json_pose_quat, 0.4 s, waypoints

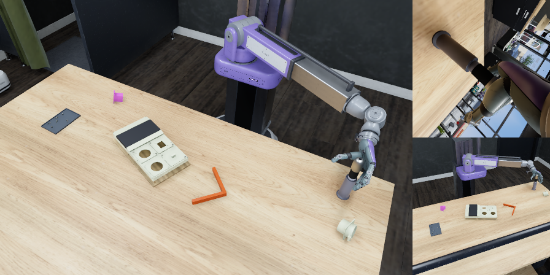R 585 620 149, 76 -58 -30, 50 81 -32, 93, tips 15 -10 122, 21 104 119, 4 105 123, -12 106 119, -29 101 98. Base. Camera 1429 524 1021, -63 -33 -71, -47 88 1
{"arm": {"position": [0.585, 0.620, 0.149], "rotation": [0.522, 0.128, 0.794, -0.284], "gripper": 0.093, "thumb": [0.015, -0.010, 0.122], "index": [0.021, 0.104, 0.119], "middle": [0.004, 0.105, 0.123], "ring": [-0.012, 0.106, 0.119], "little": [-0.029, 0.101, 0.098]}, "base": [0.000, 0.000, 0.000]}

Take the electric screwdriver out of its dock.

{"arm": {"position": [0.593, 0.616, 0.149], "ring": [-0.012, 0.105, 0.119], "little": [-0.029, 0.102, 0.098]}}
